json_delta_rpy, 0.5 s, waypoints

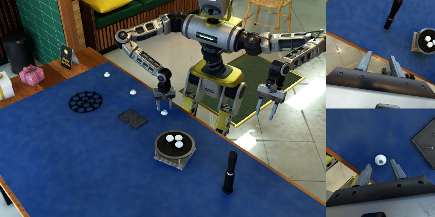R 298 -129 45, 0 0 -100, 73 -68 0, 54. L 347 421 285, 42 1 -91, 1 -100 0, 50. Base. Camera 1542 733 1280, -63 -44 -64, -57 82 -1

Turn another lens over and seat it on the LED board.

{"right": {"position": {"x": 2.2, "y": 2.3, "z": -30.7}, "grip": 0.42}, "left": {"position": {"x": 0.1, "y": -0.1, "z": 0.0}}}
